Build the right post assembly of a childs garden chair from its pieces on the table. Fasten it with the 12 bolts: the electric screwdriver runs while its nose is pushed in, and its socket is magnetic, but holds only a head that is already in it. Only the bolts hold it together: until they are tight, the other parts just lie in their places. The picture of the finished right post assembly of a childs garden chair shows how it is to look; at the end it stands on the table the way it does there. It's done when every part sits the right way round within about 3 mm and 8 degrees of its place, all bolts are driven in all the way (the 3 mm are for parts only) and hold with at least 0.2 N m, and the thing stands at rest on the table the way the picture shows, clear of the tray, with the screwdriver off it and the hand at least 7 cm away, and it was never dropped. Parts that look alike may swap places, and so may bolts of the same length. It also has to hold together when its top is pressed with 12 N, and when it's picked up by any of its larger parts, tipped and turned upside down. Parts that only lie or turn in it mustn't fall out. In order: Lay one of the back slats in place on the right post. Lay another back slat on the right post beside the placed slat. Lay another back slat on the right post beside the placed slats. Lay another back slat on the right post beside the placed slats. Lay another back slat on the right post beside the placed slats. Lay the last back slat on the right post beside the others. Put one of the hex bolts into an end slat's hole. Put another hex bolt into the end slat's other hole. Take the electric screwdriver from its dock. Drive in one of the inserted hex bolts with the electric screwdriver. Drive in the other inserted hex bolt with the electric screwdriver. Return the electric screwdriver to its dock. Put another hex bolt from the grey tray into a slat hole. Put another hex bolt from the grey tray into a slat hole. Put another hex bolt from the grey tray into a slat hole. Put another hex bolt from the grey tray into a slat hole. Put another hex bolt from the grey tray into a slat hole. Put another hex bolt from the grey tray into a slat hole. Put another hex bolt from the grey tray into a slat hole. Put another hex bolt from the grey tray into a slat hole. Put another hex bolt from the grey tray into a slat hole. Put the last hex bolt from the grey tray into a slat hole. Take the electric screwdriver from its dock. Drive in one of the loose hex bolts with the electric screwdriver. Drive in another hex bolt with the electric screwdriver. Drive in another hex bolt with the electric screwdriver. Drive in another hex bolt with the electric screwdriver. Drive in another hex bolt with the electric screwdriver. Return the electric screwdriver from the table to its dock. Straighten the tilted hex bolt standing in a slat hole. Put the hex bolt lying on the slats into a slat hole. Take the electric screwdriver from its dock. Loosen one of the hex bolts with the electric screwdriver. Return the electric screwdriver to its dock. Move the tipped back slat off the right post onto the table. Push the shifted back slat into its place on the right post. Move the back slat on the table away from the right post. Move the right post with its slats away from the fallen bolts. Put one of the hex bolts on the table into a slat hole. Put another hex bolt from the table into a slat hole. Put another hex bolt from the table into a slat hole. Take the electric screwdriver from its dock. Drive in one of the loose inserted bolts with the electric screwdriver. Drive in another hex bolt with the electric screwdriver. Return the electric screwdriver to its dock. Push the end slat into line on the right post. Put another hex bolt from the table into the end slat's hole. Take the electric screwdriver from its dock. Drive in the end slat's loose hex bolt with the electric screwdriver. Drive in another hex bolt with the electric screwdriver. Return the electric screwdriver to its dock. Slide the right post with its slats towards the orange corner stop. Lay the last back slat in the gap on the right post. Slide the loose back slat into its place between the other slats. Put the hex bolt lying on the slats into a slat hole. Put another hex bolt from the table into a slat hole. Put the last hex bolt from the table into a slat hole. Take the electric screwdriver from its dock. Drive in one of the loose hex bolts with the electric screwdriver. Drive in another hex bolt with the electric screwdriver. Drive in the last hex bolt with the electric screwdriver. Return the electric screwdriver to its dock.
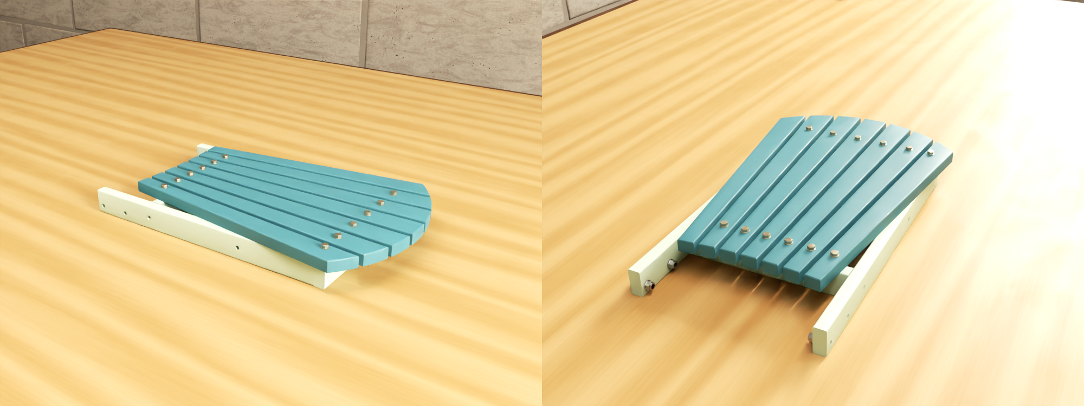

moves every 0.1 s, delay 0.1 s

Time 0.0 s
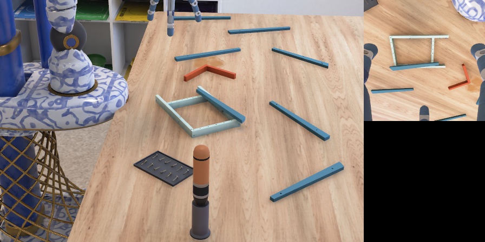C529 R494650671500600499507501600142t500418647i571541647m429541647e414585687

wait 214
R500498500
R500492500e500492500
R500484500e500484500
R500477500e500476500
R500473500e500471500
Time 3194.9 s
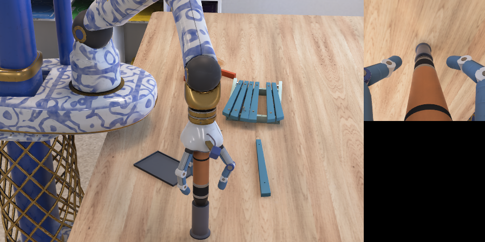C529 R511690526500600493403502524076t500454647i539523647m460523646e492597603

R500468501
R500465500
R500463500
R500465500
R500467499
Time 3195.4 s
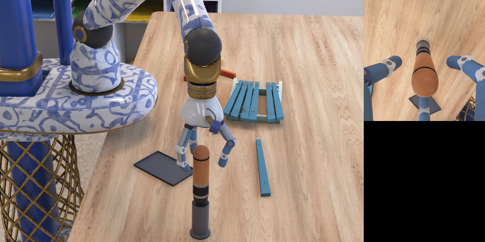C529 R511672526500600492403502524076t500454647i540523647m460523646e488591607

R500472499
R500475500
R500480500
R500484500
R500490500
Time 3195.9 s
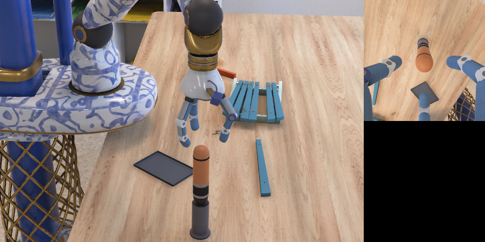C529 R511659526500600492403502524076t500454647i540523647m460523646e486589608

hold
R500499500
hold
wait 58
R501500503t500498500i502501500m498501500
R505502512500497501500
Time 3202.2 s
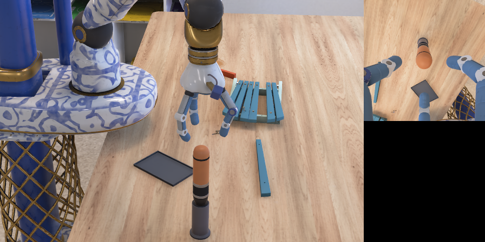C529 R511657526500600493403502524076t500454647i540523647m460523646e485588607

R510504521501494502500
R514506530501492502500
R516508537501491503500
R519510544502489504500
R521511547502488504500
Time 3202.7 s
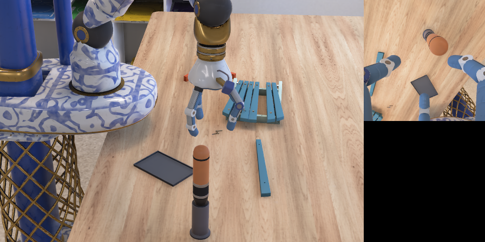C529 R516661541497600493401498512079t500452647i541524647m459524646e486583620

R522510547503487504500
R521510548503487504500
R522510549503487504500
R522510549503487504500
R522511549504487504500
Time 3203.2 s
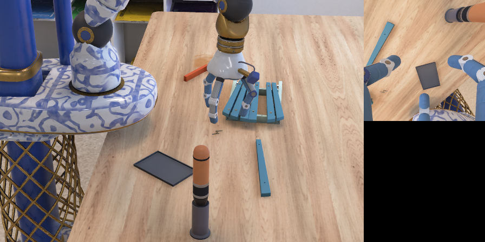C529 R526666566492600495401491489079t500452647i541524647m459524646e486579633

R522511549504488504500
R522511548504488503500
R522511548504487503500
R521511548504487503500
R521511549504487503500
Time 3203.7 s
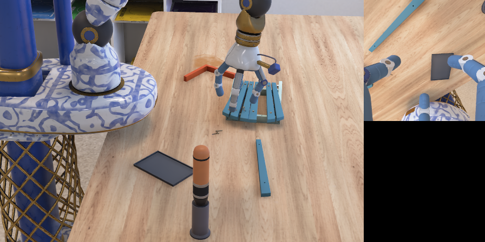C529 R536672592485599498407486465079t500452647i541524647m459524646e488579642

R521512549504488503500
R520514548504488503500
R519517548505488503500
R517518549505487503500
R516519549505487503500
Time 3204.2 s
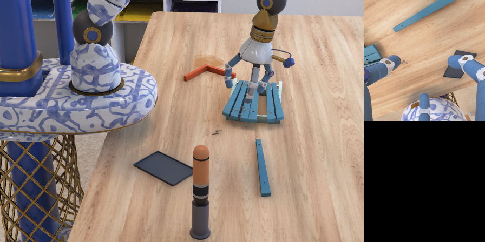C529 R544679616480598501417483446079t500452647i541524647m459524646e492581649

R516520549505488502500
R515520548505488502500
R514520547505488502500
R513520543505489502500
R512521538504491501500
